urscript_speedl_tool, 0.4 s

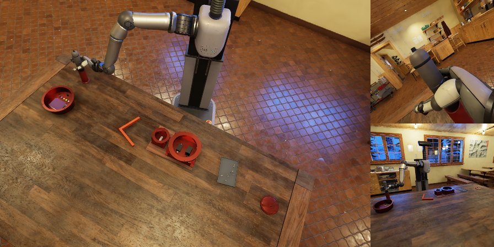R -529 1018 970, -92 13 -37, -37 2 93, 70, tips 13 -2 104, 17 80 106, 3 80 105, -11 81 102. Base. Camera 1168, 9 85 52, 100 -10 0

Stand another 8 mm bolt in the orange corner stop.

speedl(in_tool([-0.018, -0.001, -0.144, 0.00, 0.00, 0.00]), a=5)
rq_move(34)
set_thumb([0.000, 0.000, 0.000])
set_index([0.000, 0.000, 0.000])
set_middle([0.000, 0.000, 0.000])
set_ring([0.000, 0.000, 0.000])
set_base([0.000, 0.000, 0.000])
